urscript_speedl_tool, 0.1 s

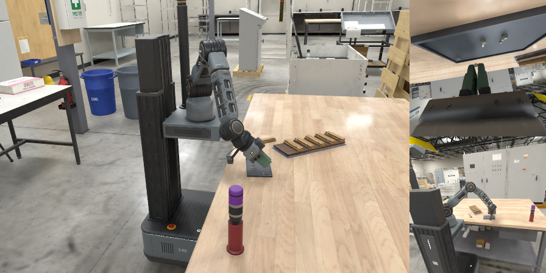R 219 573 1116, 70 71 0, 4 -4 100, 6. Base. Camera 616, -1 38 92, 100 3 0

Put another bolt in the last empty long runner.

speedl(in_tool([-0.026, 0.081, 0.015, 0.16, 0.18, 0.97]), a=5)
rq_move(255)
set_base([0.000, 0.000, 0.00])
